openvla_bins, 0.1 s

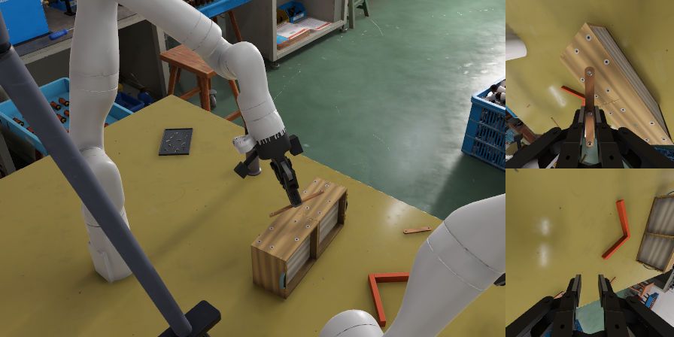R 486 206 1045, -36 47 81, -76 -65 4, 26. L 88 56 1153, 38 88 27, -18 -21 96, 12. Camera 945, -4 -80 -60

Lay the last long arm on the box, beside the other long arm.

139 134 125 120 135 127 77 126 131 127 134 121 132 24
